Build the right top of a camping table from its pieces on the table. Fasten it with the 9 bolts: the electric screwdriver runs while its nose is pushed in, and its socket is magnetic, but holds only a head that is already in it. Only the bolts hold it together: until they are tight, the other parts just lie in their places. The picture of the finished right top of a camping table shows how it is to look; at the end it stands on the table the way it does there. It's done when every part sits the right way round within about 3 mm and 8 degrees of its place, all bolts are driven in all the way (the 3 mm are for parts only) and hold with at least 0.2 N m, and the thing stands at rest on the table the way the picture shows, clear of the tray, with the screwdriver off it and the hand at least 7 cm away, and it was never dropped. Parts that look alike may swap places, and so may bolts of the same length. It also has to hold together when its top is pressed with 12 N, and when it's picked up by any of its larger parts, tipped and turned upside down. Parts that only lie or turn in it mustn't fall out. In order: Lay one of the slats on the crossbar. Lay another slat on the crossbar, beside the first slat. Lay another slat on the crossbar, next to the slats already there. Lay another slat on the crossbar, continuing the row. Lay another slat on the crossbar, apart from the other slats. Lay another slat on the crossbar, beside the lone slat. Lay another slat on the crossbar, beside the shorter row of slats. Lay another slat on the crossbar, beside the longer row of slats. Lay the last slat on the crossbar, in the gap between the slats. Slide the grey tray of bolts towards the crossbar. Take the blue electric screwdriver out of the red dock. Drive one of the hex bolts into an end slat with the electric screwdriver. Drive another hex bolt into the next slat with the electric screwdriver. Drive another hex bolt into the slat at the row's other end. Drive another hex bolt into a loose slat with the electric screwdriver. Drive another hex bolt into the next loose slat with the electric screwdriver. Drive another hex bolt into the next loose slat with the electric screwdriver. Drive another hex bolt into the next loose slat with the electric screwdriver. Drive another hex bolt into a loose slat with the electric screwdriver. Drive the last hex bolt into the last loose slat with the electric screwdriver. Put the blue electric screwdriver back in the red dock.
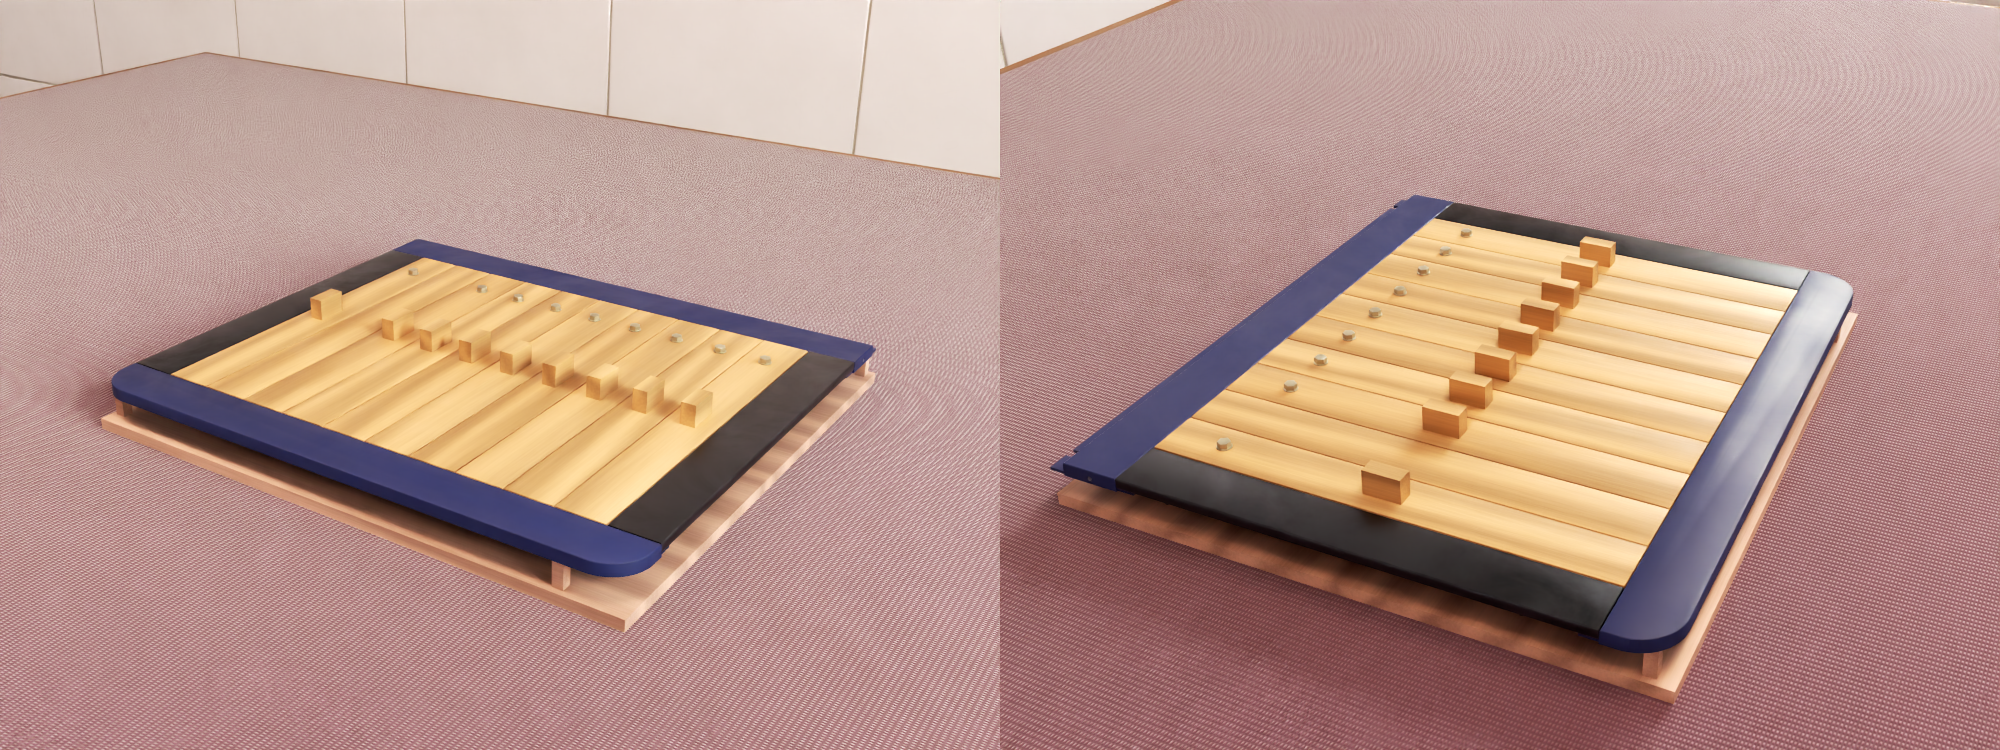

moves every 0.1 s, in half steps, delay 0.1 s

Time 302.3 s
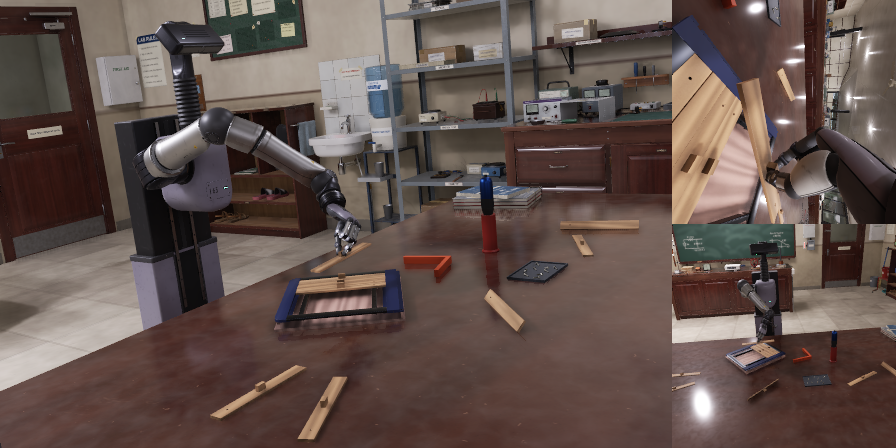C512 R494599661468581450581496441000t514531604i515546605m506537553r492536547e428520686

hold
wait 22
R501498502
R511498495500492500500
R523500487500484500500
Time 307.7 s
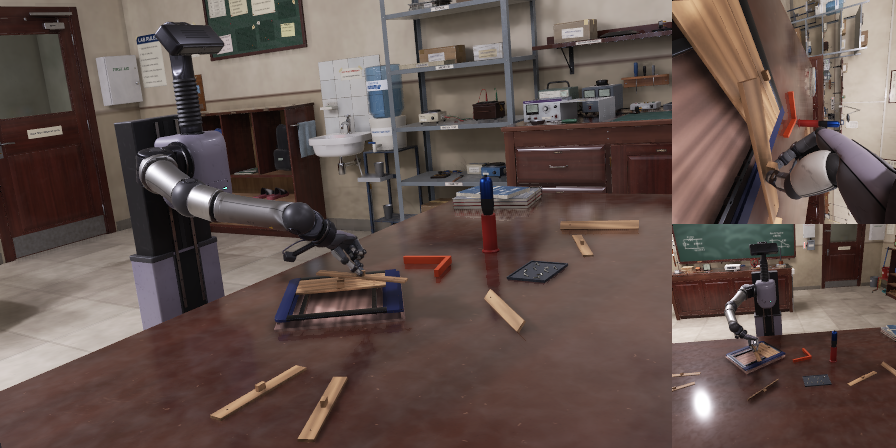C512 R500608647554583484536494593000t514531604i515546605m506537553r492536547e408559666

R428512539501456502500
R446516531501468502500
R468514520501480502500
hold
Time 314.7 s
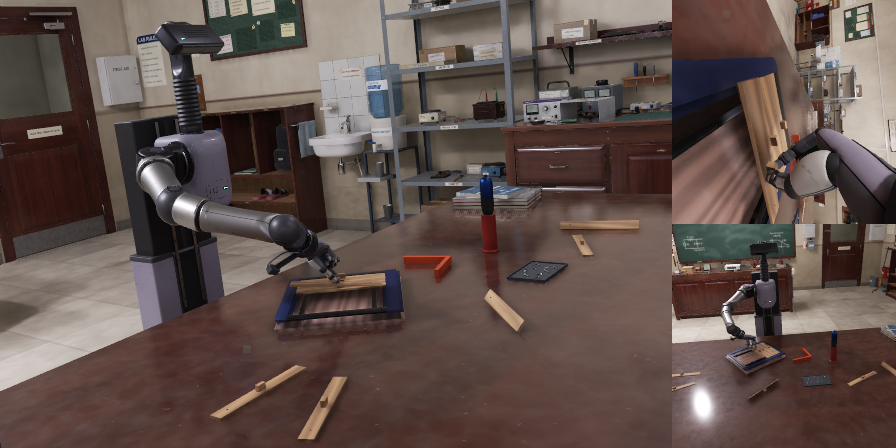C512 R486614655556583502507493600000t514531604i515546605m506537553r492536547e400562663

R504522503
R507514501499498494500
R510508502499500494500
R509506505499500494500
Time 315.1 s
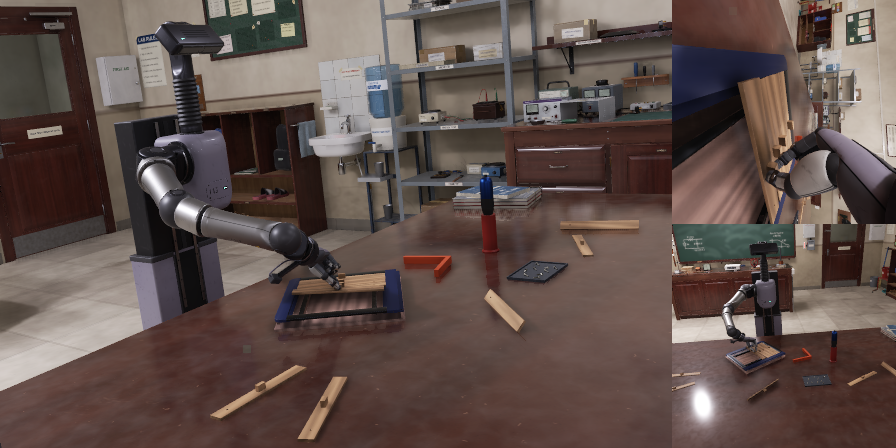C512 R487617655559581502505494600000t514531604i515546605m506537553r492536547e401564664

R504504509499500494500
R499502512499500494500
R497500512t500510497
R497500512
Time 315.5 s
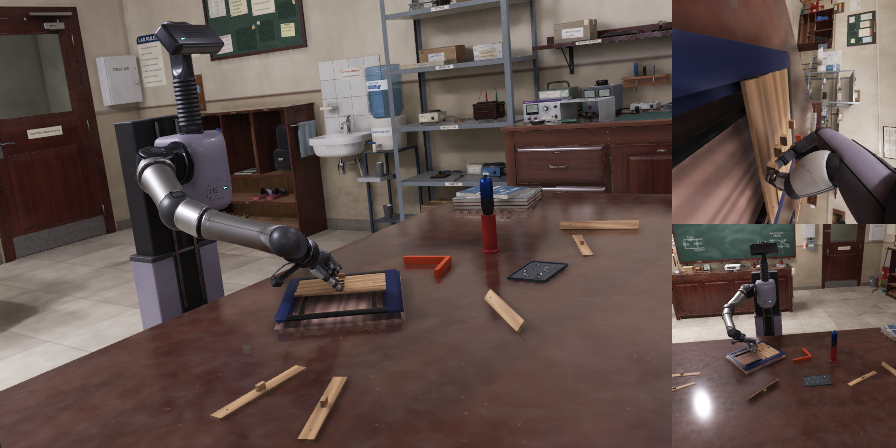C512 R488618656562579502504494600000t514531604i515546605m506537553r492536547e401565664

R499500507
hold
hold
R501500502t501510497i500490496
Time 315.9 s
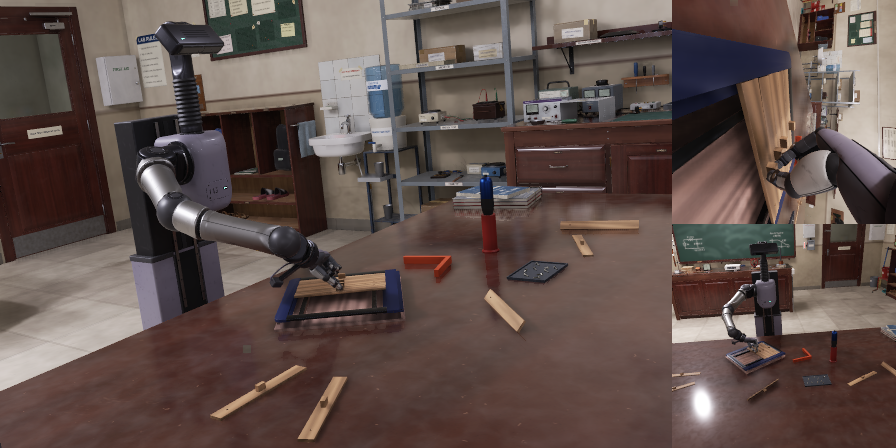C512 R487618657562578502504494600000t513532604i515545605m506537553r492536547e400566664

Rt500509497
hold
hold
Rt501509497
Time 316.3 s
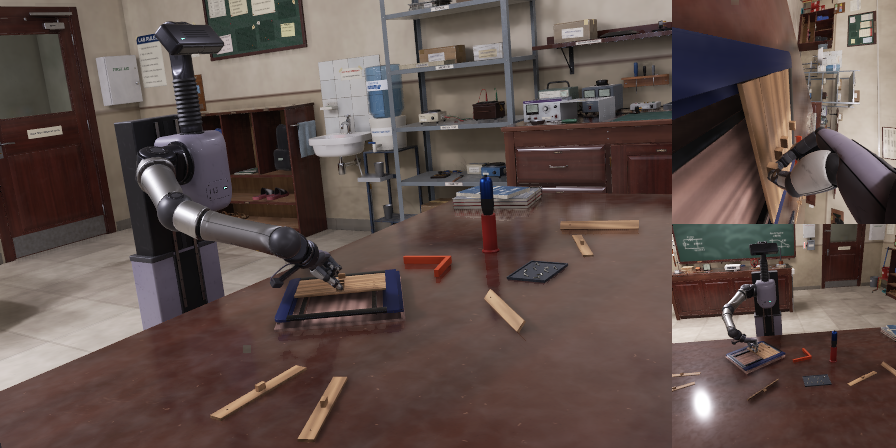C512 R488619657562578502504494600000t513534604i514543604m506537553r492536547e400566664

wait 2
Ri502492497
hold
Ri502491497
hold
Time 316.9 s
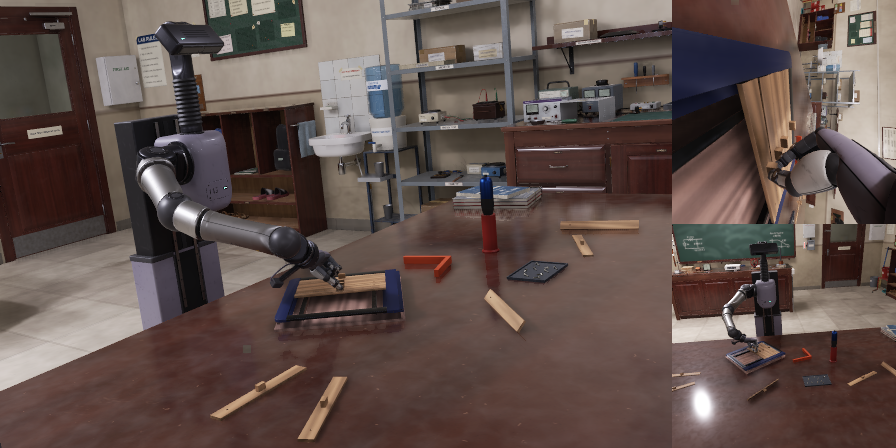C512 R488619657562578502504494600000t513535604i515544605m506537553r492536547e400566664

hold
Rt501509497i501490496
hold
hold
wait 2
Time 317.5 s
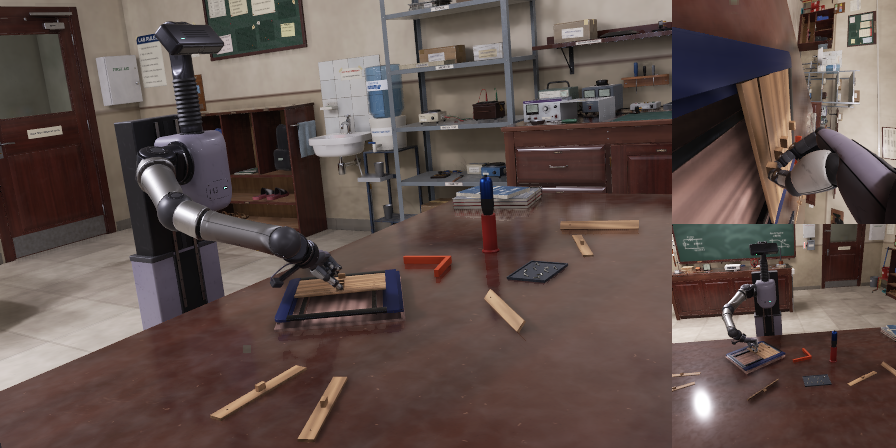C512 R488619657562578502504494600000t513535604i516543605m506537553r492536547e400566664

hold
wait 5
Rt502509497
hold
hold
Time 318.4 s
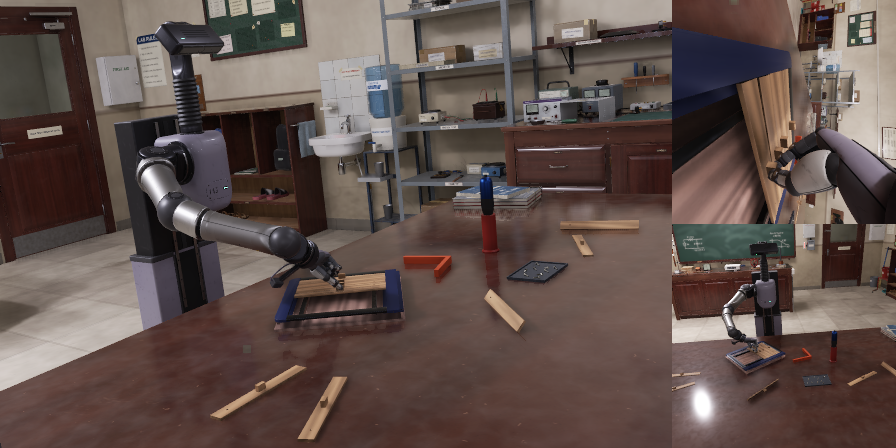C512 R488619657562578502504494600000t513535604i516543605m506537553r492536547e400566664

hold
hold
hold
hold
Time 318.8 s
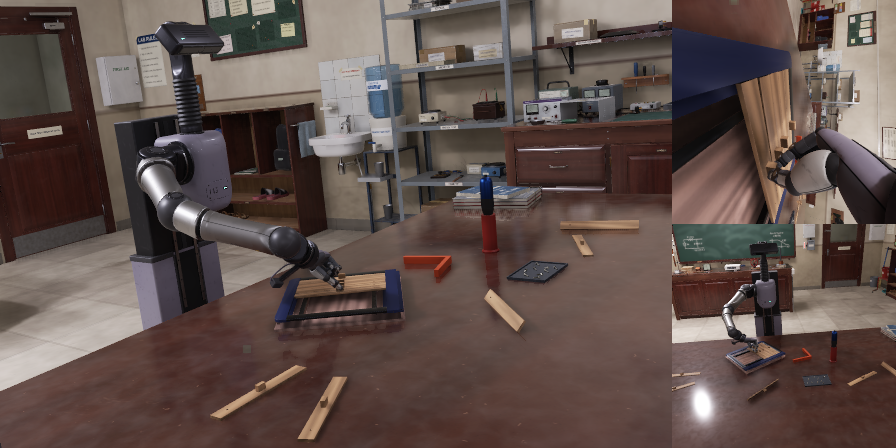C512 R488619657562578502504494600000t514535604i516543605m506537553r492536547e400566664

hold
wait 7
Rt502509496
hold
hold
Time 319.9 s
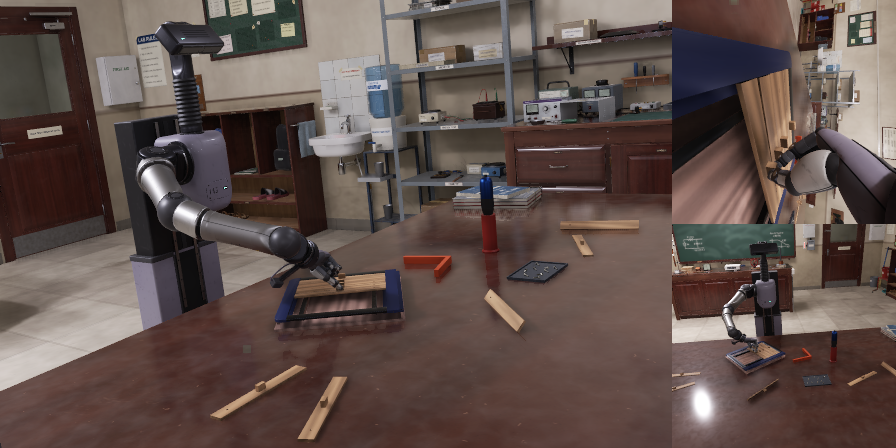C512 R488619657562578502504494600000t514535604i516543605m506537553r492536547e400566664

hold
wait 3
Rt503509497i500490495
hold
hold
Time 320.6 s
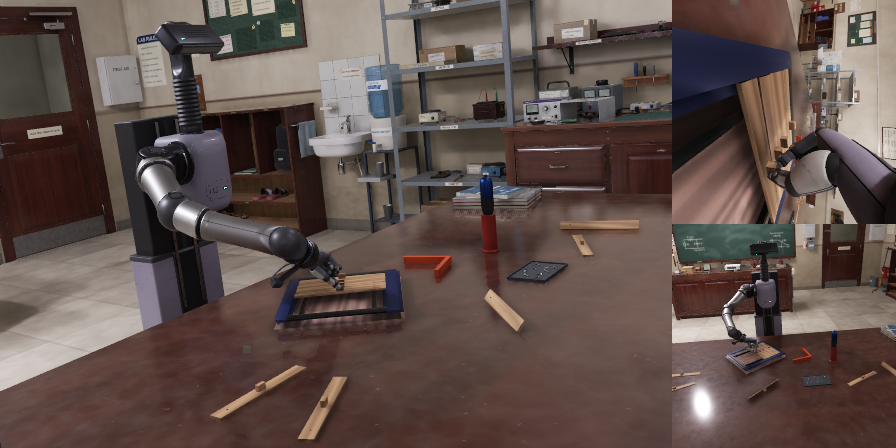C512 R488619657562578502504494600000t514534604i515543605m506537553r492536547e400566664

hold
Ri501491496
hold
Ri501492497
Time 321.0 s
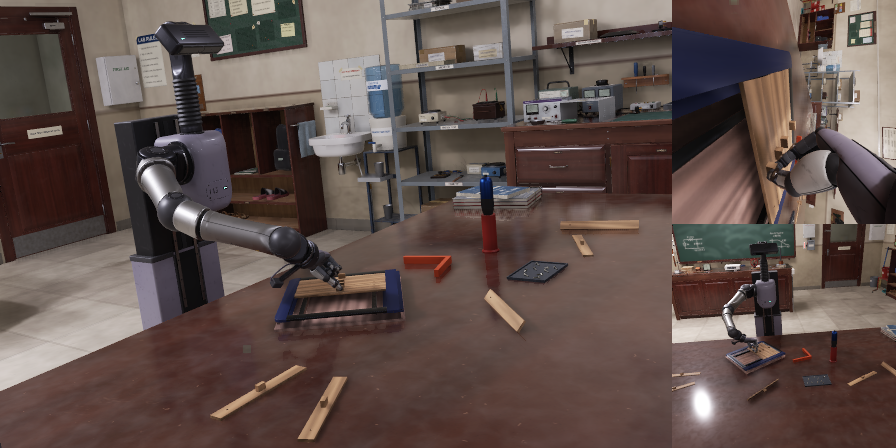C512 R488619657562578502504494600000t514534604i515542604m506537553r492536547e400566664

hold
Rt502510496
Ri501491496
hold
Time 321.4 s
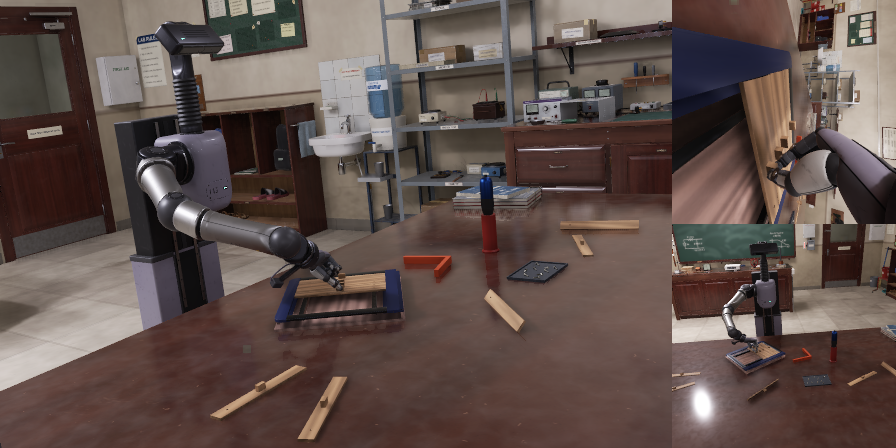C512 R488619657562578502504494600000t514534604i515543605m506537553r492536547e400566664

Ri501490496
Ri501491496
hold
hold
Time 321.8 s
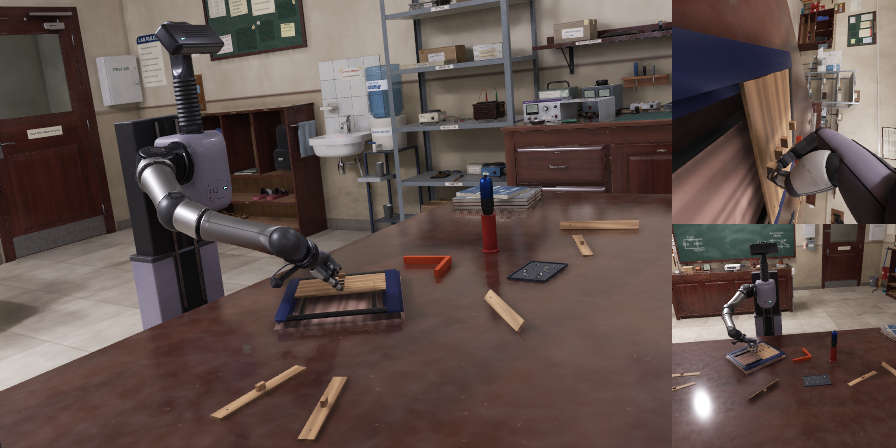C512 R488619657562578502504494600000t514534604i514543604m506537553r492536547e400566664

Rt501510497
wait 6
Rt501510496
hold
hold
hold
hold
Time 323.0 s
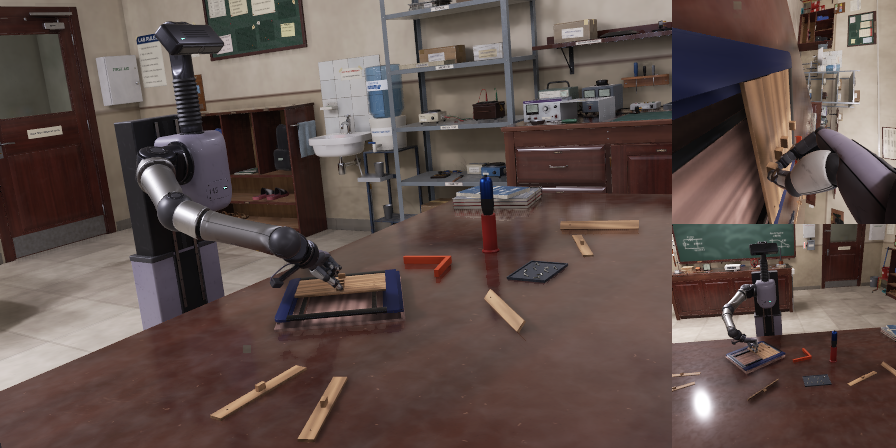C512 R488619657562578502504494600000t513534604i514543604m506537553r492536547e400566664

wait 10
Rt501510496
hold
hold
hold
hold
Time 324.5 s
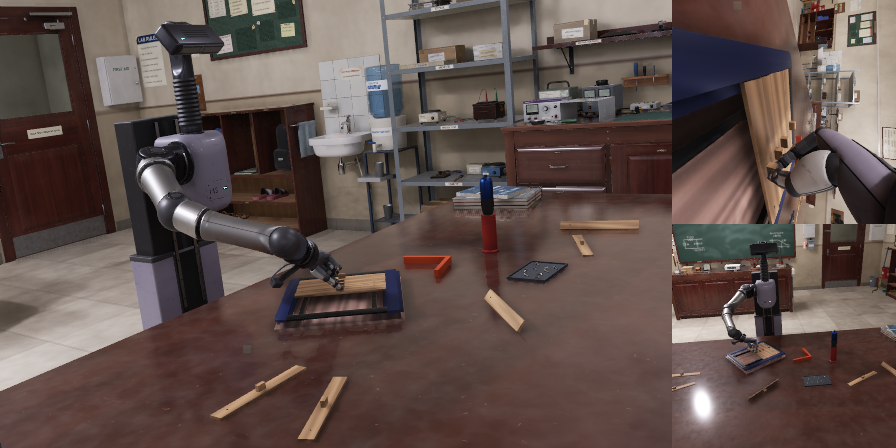C512 R488619657562578502504494600000t513534604i514543604m506537553r492536547e400566664

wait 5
Rt500510496
hold
hold
Rt501510497
hold
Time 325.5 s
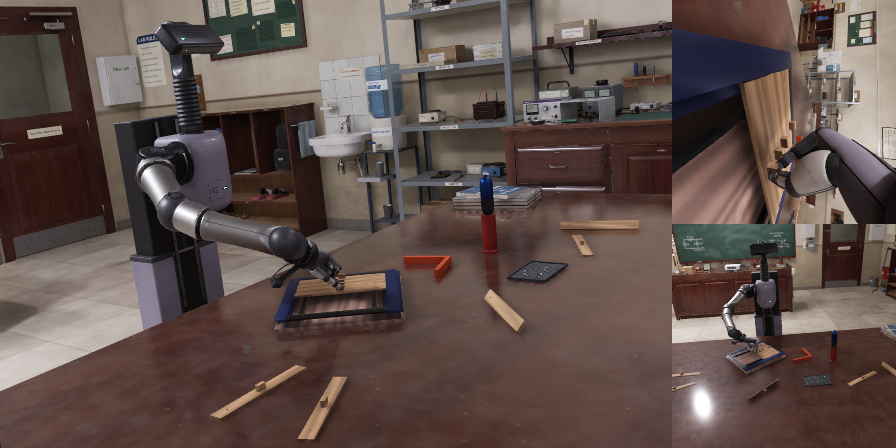C512 R487619657562578502504494600000t512534604i514543604m506537553r492536547e400566664

hold
hold
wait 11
Rt501510496
hold
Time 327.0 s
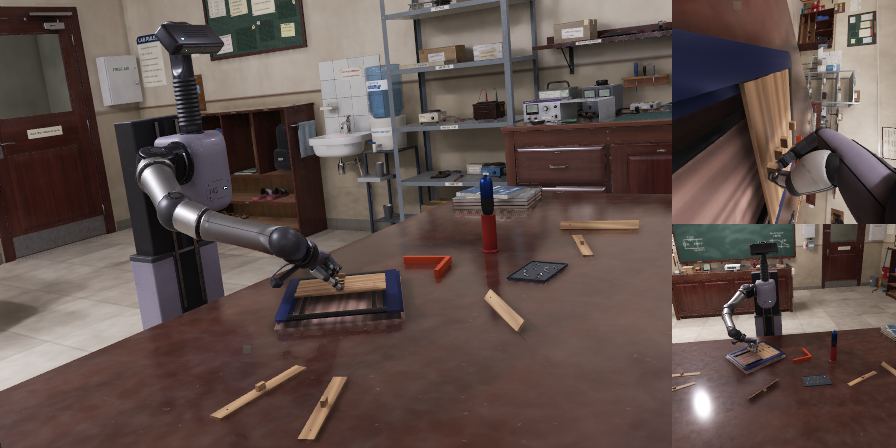C512 R487619657562578502504494600000t512534604i514543604m506537553r492536547e400566664

hold
hold
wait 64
Rt502518492i503483491m500500501r500500501
Rt504529483i506472481
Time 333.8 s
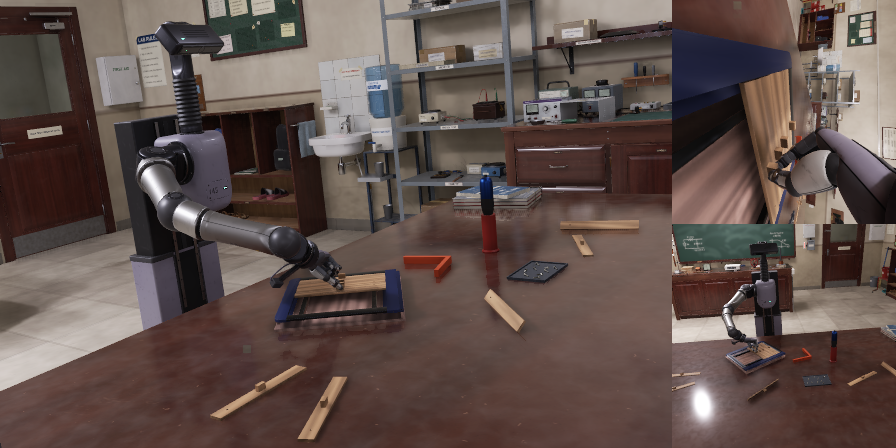C512 R487619657562578502504494600000t512534604i514543604m506537553r492536547e400566664

Rt502518492i503483491
Rt501501500i500499500m500500499r500500499
Rt501497501i499502500m500500499r500500499
Rt501496501i499503500
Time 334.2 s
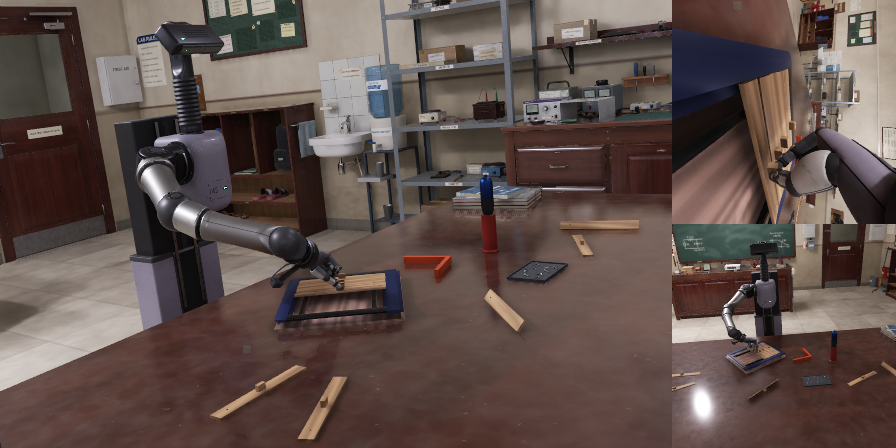C512 R487619657562578502504494600000t512535604i515544605m506537553r492536547e400566664

Rt500496500i499503499
R499498503
hold
Rt500498500i499503501m500500502r500499504
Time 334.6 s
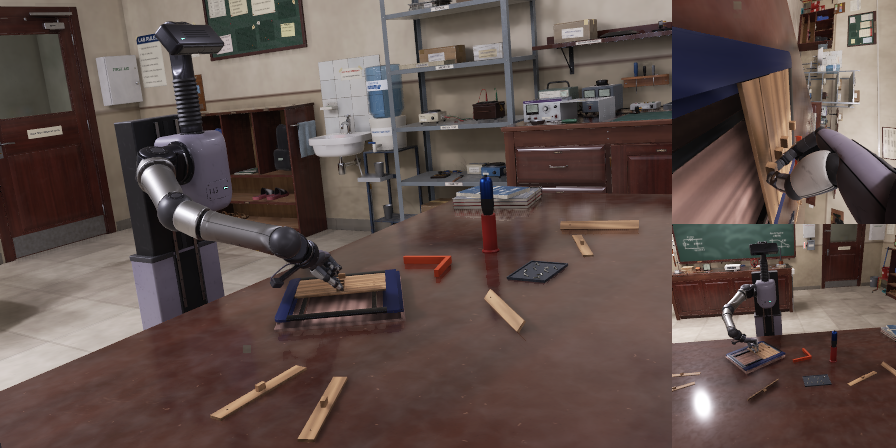C512 R488619657562578502504494600000t512530604i514547604m506537553r492536547e400566664

R499496503t500495500i499506501m500499506r500498505
R501494502m500499504r500498506
R496488502r500499505
R487482502i500502500m500499503
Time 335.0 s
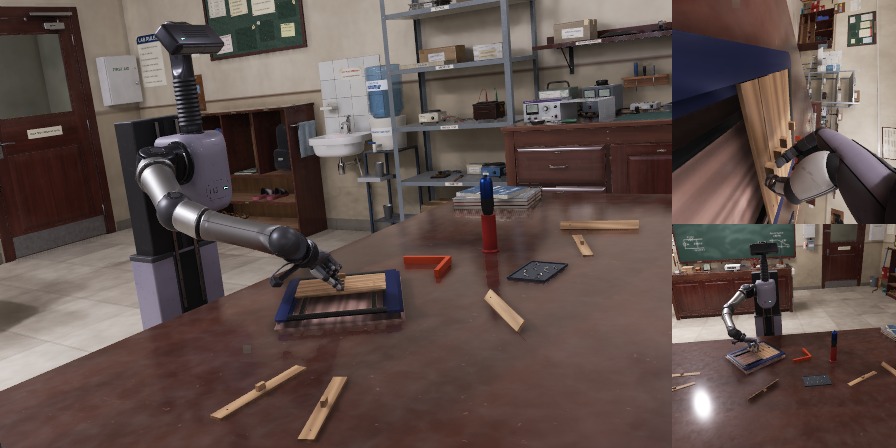C512 R487618657562578502504494600006t512526604i513552605m506536557r492534552e399566664

R481466502r500500502
R484442503m500499503
R488414503
R495392503m500501502e477460485
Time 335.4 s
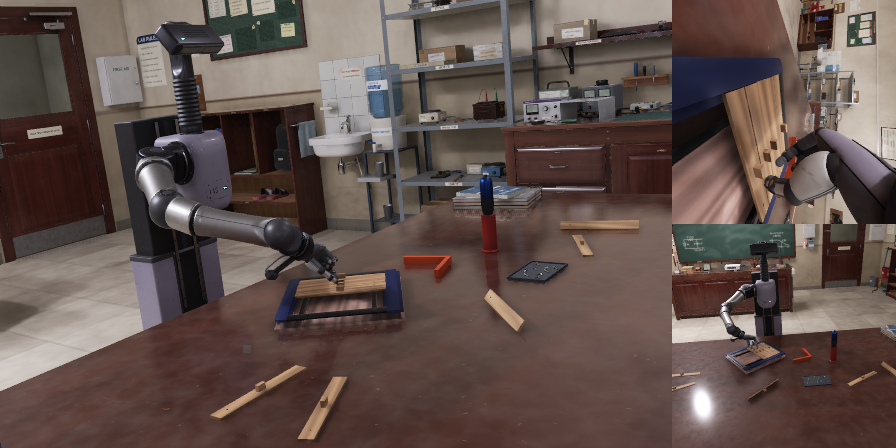C512 R485612657562578502505494600007t512525604i513554605m506535560r492534555e396563662

R497380504
R498374501
R497386499
R498408501
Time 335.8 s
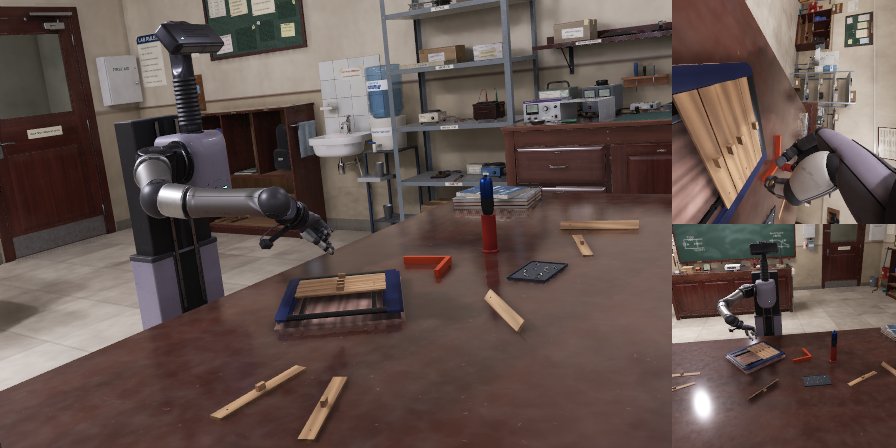C512 R485593657562578502505494600007t512525604i513554605m506536562r492534555e392556660

R498436501
hold
hold
R501494502
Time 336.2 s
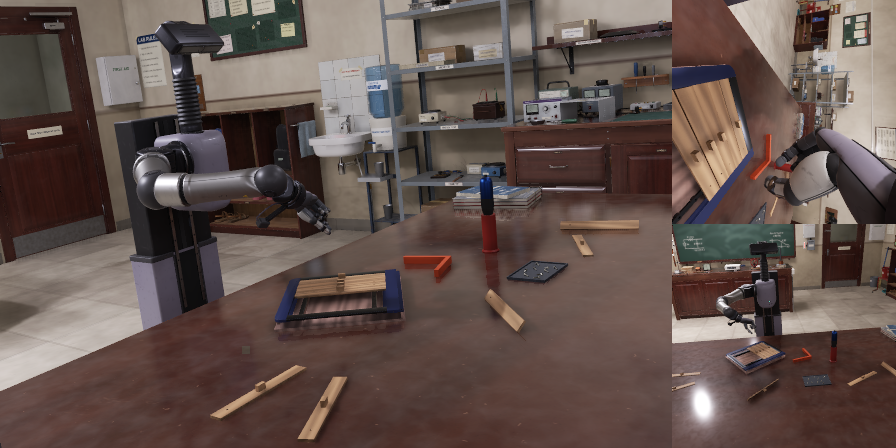C512 R484584656562578502504494600007t512525604i513554605m506536562r492534555e392551659

hold
hold
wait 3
B500499500
B496492500
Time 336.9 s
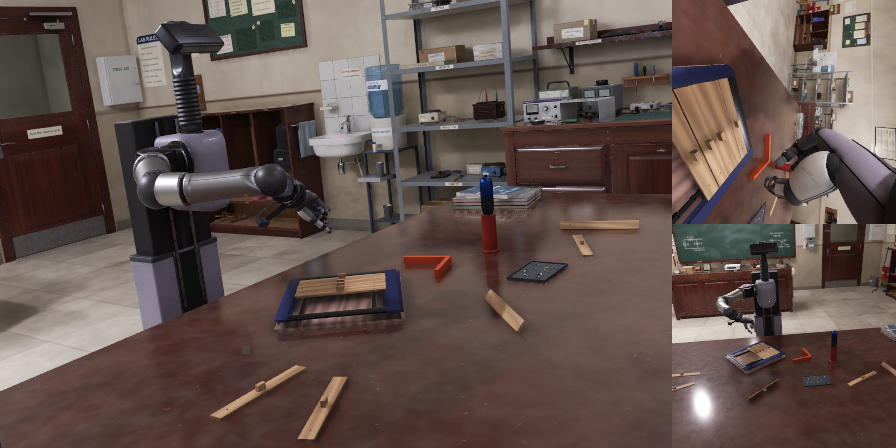C512 R484583656562578502504494600007t512525604i513554605m506536562r492534555e392551659

R499498503 B489480500
B482466500
B478456500
B475451501
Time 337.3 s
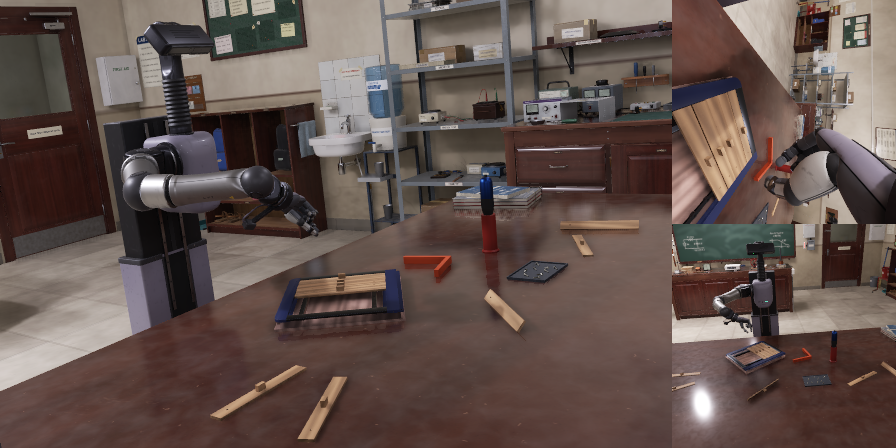C512 R474583652562578502504494600007t512525604i513554605m506536562r492534555e383551655

B475452501
B478457500
B483467500
B490480500
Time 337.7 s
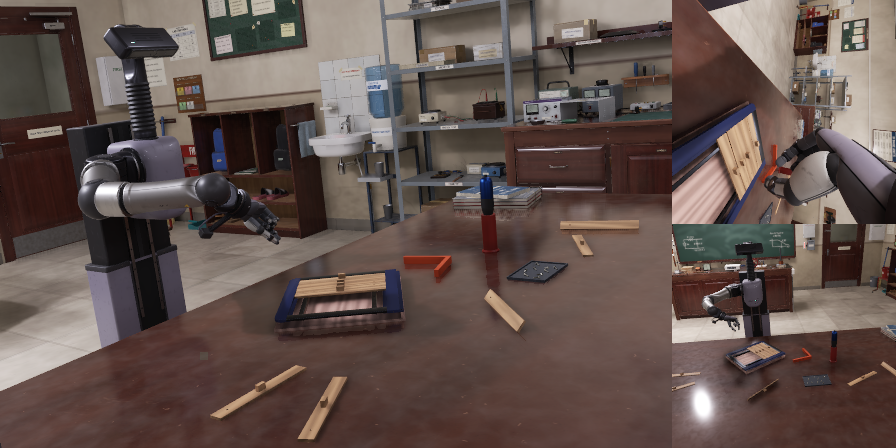C512 R453583642563578502504494600007t512525604i513554605m506536562r492534555e363551646

B496493501
B500500505
B501501512
B500500519
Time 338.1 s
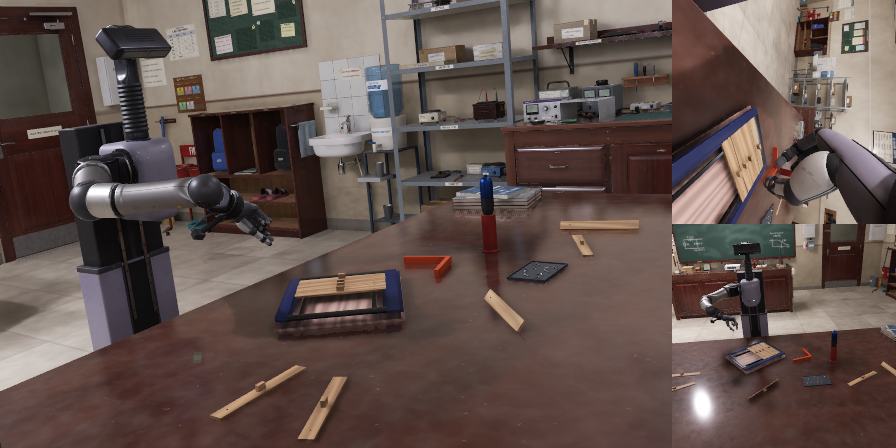C512 R452583642562578503503494600007t512525604i513554605m506536562r492534555e359551643

B500500525
B500500532
B500500539
B500500545
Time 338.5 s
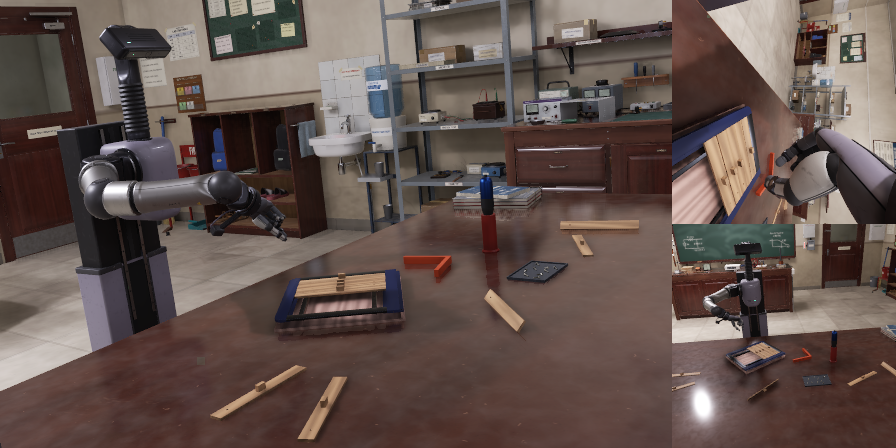C512 R461583650562578508495494600007t512525604i513554605m506536562r492534555e367551644

B500500551
B500500556
B500500561
B500500566
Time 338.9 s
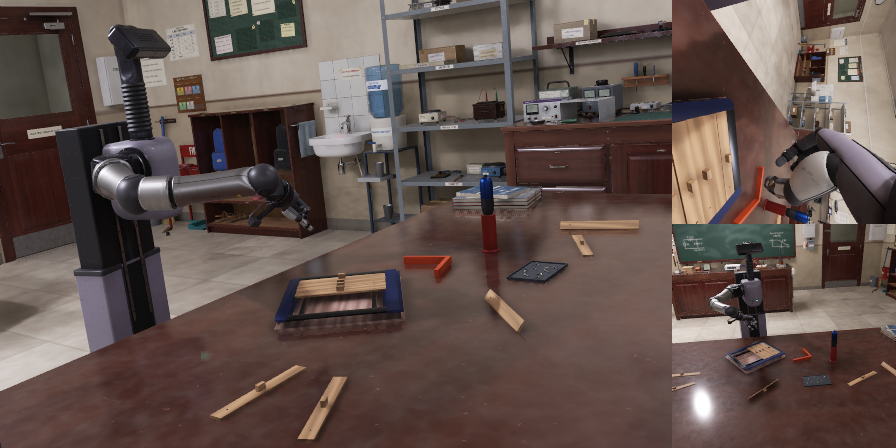C512 R476583669560578518479494598007t512525604i513554605m506536562r492534555e383551647

B500500570
B500500574
B500500577
B500500580
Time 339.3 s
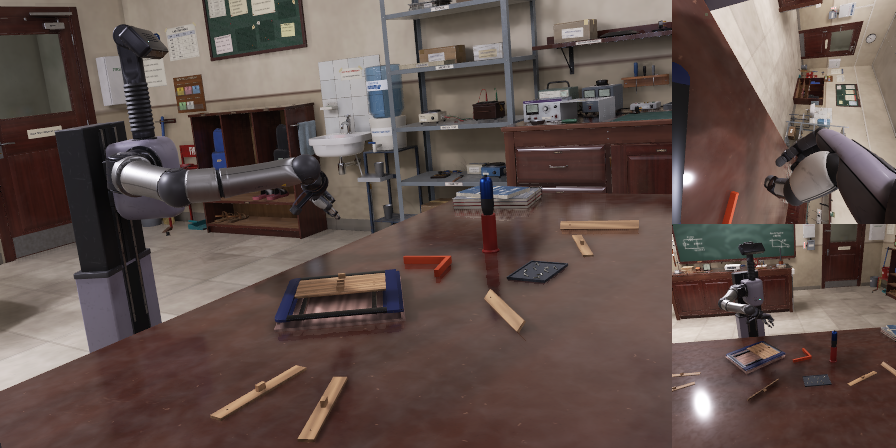C512 R491583697555578530459494591007t512525604i513554605m506536562r492534555e404551656

B500500582
B500500583
B500500584
B500500585
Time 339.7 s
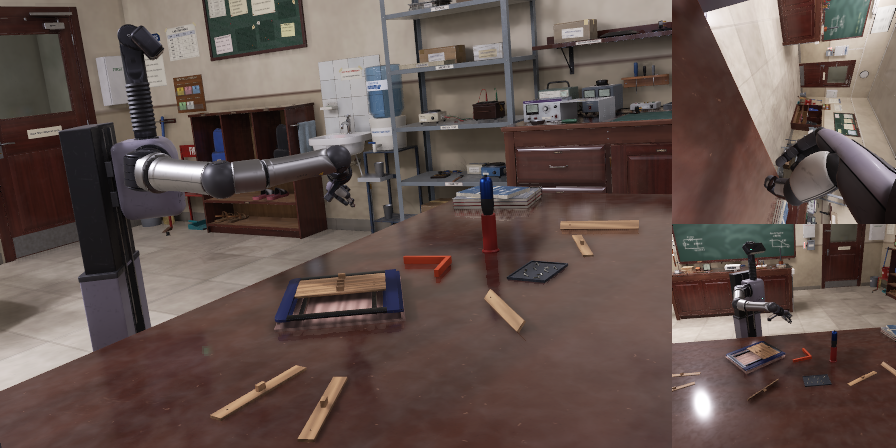C512 R501583733545578543437494578007t512525604i513554605m506536562r492534555e427551671

B500500585
B500500584
B500500582
B500500580
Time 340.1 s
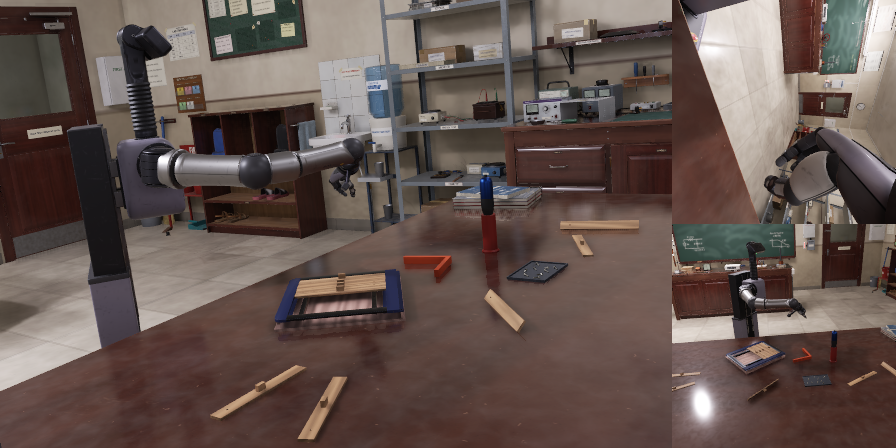C512 R501583771533578553420494559007t512525604i513554605m506536562r492534555e445551693

B500500578
B500500575
B500500572
B500500568
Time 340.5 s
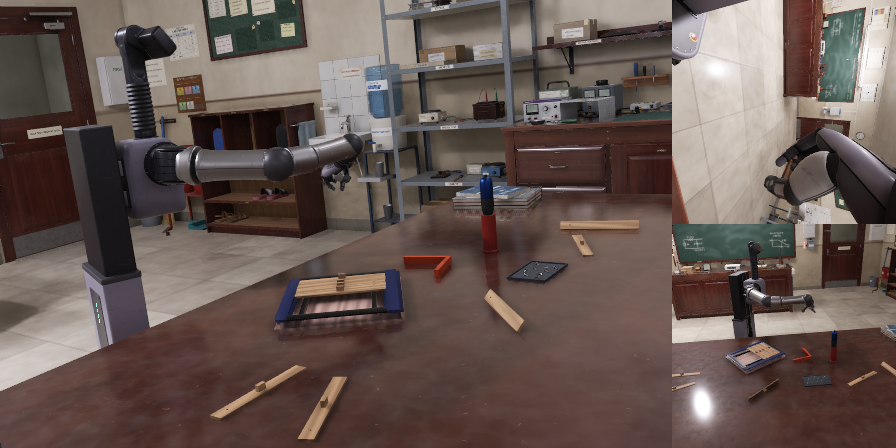C512 R493583805520578559408494539007t512525604i513554605m506536562r492534555e457551716

B500500563
B500500557
B500500552
B500500547
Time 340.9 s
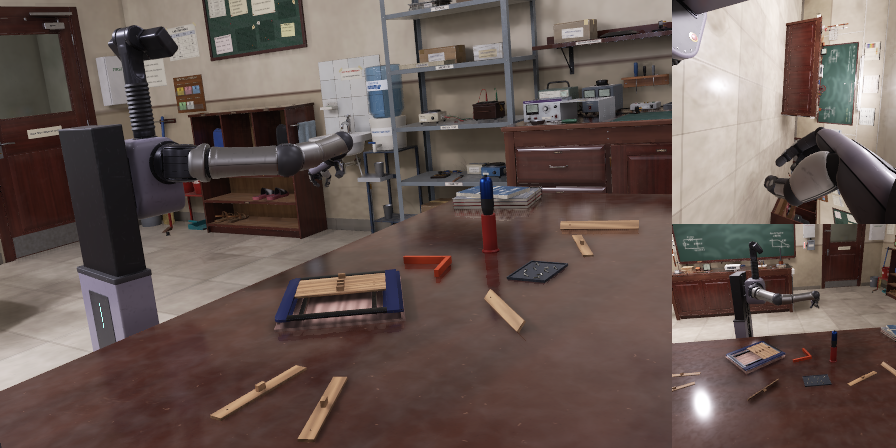C512 R481583830509578562403494522007t512525604i513554605m506536562r492534555e462551737

B500500541
B500500534
B500500528
B500500521
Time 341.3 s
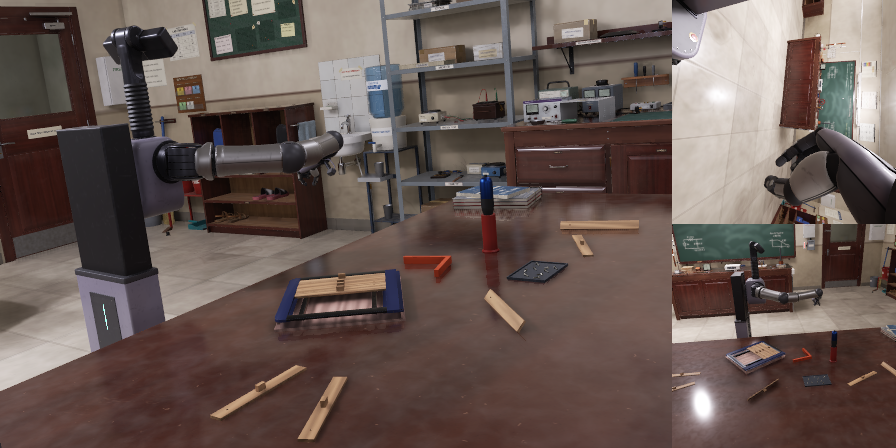C512 R471583845501578562401494510007t512525604i513554605m506536562r492534555e463551751

B500500514
B500500507
B497499502
B489497500
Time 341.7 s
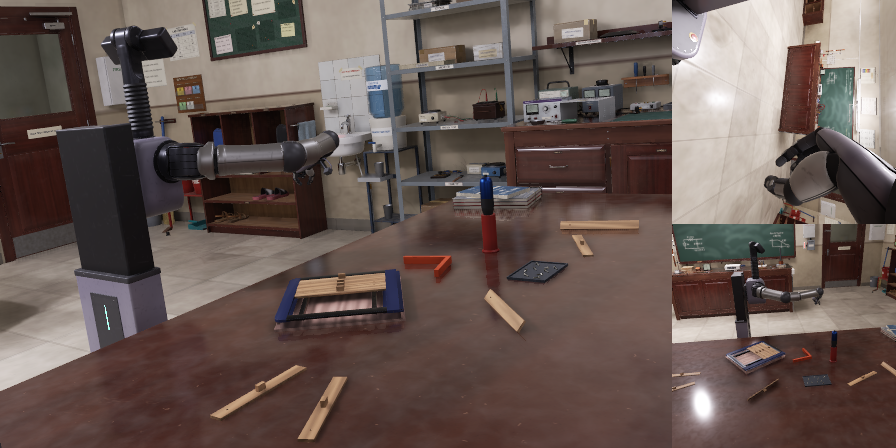C512 R467583849499578562400494506007t512525604i513554605m506536562r492534555e463551756

B478494500
B467491500
B457488500
B449486500
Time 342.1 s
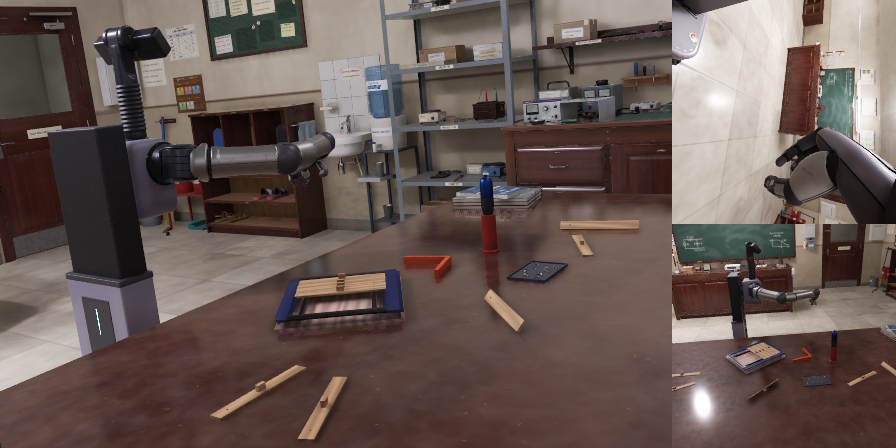C512 R463583839499578562400494506007t512525604i513554605m506536562r492534555e460550748

B443485500
B439483500
B436482500
B436482501
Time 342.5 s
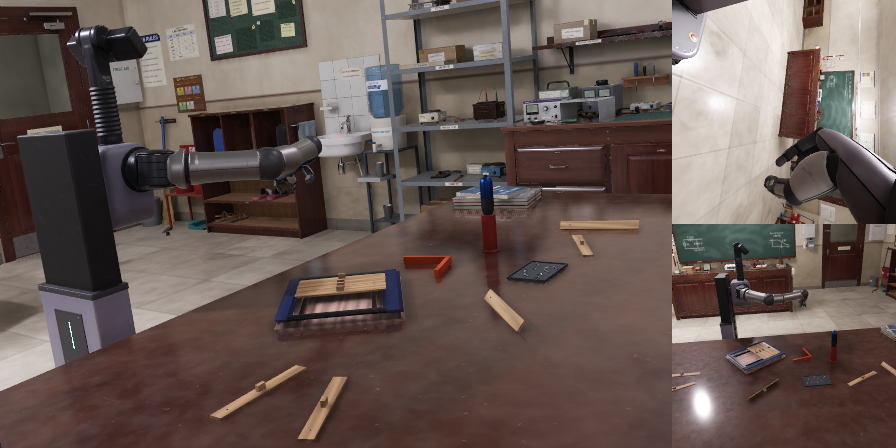C512 R452583815499578562400494506007t512525604i513554605m506536562r492534555e449551725

B438483501
B442484500
B447486500
B455488500
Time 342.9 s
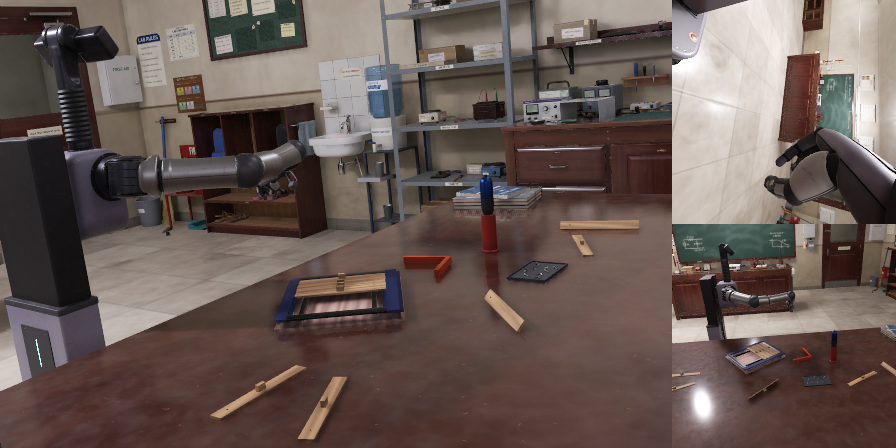C512 R441583790499578562400494506007t512525604i513554605m506536562r492534555e438551700

B464490500
B474493500
B485496500
hold
